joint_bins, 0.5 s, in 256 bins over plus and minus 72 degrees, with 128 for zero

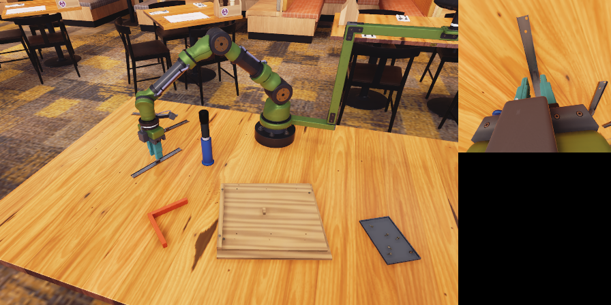R joints 54 43 3 84 -19 62 -44, 301 -394 44, 0 0 -100, -42 -91 0, 24. Camera 1059 164 720, -75 -26 -60, -31 95 -2

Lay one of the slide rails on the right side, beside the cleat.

128 132 128 129 130 122 130 65
